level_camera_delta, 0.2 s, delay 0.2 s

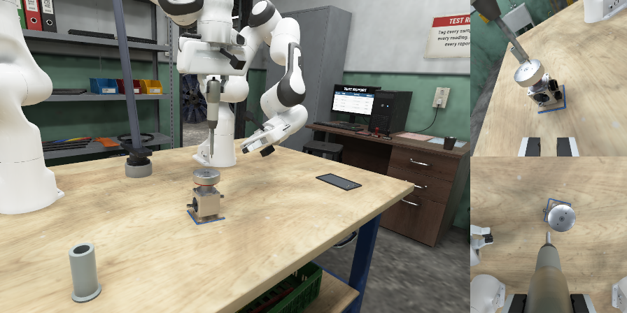R -56 35 751, 0 100 0, -75 0 -66, 37. L 53 227 863, -71 36 -61, -45 44 78, 14. Camera 389, 1 28 96, 100 -5 0

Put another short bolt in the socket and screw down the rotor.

R493514461500500500490 L575510527477527447500
